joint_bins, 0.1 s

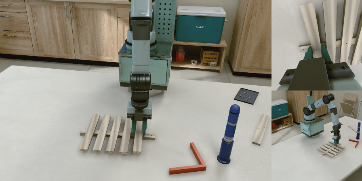R joints -8 54 1 113 -2 13 5, 424 30 34, 0 0 -100, 8 -100 0, 30. Camera 1276 149 682, -87 -14 -47, -16 99 1

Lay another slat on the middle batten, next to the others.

128 127 129 128 126 129 126 1
